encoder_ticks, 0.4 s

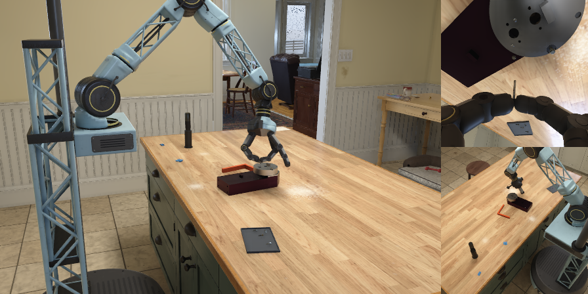R joints -12 42 -20 107 -10 44 34, 641 -134 883, -21 -33 -92, 86 -51 -1, 0, tips 0 -13 158, 30 108 169, 0 10 160, -30 108 169. Torso joints 507. Camera -14 -1526 1362, 32 91 -26, 94 -33 0
1914,2525,1818,3267,1931,2551,2435,0,0,-13,158,30,108,169,0,10,160,-30,108,169,507

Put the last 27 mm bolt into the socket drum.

1800,2620,1764,3151,1887,2733,2551,0,0,-10,156,30,109,169,0,7,159,-30,108,169,507
